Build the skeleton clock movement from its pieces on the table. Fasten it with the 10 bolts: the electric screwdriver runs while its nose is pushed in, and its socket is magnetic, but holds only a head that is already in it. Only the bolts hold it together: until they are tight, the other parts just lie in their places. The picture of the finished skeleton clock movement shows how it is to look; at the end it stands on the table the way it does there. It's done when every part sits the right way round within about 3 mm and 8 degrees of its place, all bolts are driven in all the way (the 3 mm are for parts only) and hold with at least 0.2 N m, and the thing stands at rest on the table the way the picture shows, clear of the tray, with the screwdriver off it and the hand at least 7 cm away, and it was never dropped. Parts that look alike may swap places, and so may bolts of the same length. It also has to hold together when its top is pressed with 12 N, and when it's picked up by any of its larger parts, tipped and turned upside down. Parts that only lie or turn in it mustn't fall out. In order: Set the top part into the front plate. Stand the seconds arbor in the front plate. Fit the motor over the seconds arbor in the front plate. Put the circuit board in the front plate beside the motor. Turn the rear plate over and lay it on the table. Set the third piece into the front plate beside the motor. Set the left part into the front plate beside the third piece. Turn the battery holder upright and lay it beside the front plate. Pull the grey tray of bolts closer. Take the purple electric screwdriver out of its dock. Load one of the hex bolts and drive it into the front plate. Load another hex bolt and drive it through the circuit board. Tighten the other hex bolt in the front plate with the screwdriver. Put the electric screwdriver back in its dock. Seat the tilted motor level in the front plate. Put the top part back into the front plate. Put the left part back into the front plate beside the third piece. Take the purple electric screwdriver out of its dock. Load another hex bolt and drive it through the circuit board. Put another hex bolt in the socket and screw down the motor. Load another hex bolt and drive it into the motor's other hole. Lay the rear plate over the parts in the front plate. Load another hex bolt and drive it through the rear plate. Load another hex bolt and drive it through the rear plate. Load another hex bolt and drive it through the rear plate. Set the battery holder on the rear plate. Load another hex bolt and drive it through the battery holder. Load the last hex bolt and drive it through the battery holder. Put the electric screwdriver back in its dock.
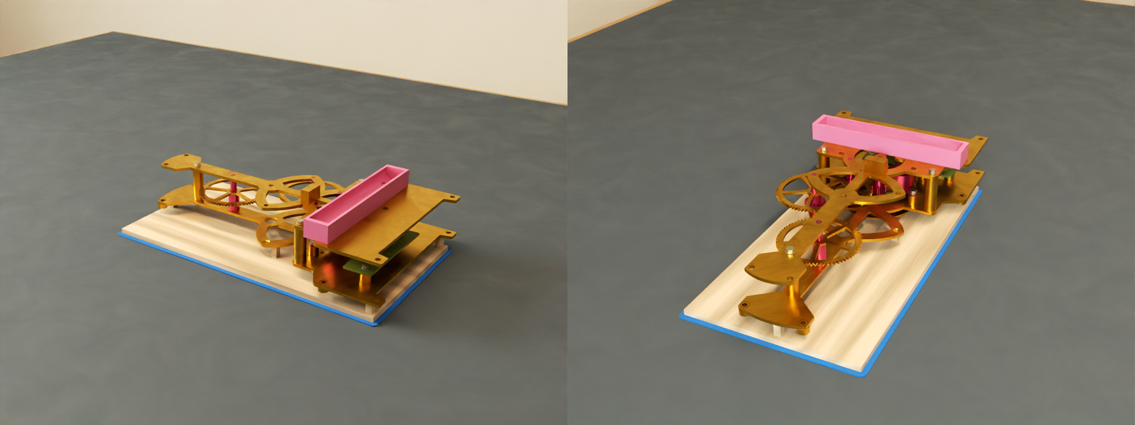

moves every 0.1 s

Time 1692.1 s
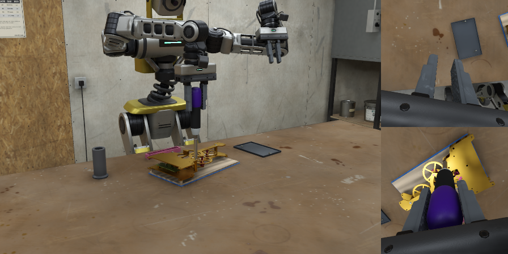C514 R504561529501600499412500453034e444503570 L579536623510591459403500477020e597526702

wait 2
R500500500
R499498500
R499497500
R500497501
R500499501
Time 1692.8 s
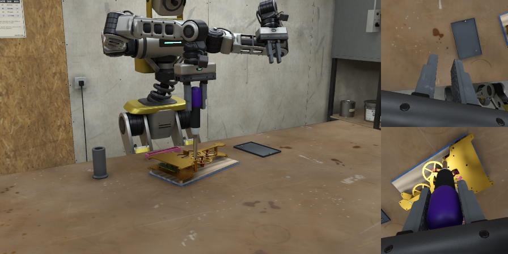C514 R504560529501600499412500453034e443503570 L579536623510591459403500477020e597526702

R500501500
R499501500
R500501500
hold
